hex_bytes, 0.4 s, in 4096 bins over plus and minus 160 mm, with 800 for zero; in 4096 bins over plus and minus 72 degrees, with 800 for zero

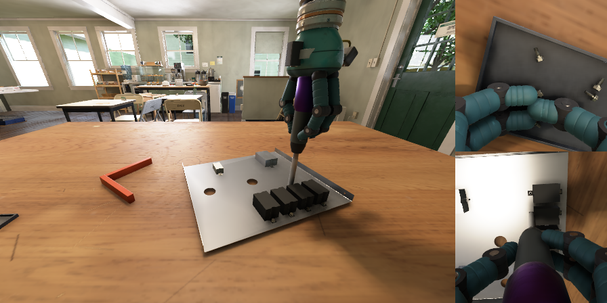R 134 83 291, 2 100 0, 35 -1 -94, 19, tips 0 -18 145, 12 17 146, -12 19 147. L -491 234 170, 0 100 0, 94 0 34, 0, tips 0 6 128, 12 -3 130, -12 -3 130. Base. Head 0 24. Camera 238, 0 41 91, 100 0 0

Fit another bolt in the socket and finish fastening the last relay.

800800800800800800F6C8008008008008008008008008008027F674E800800800FFF80080480A8008017FB800803801800800800800800
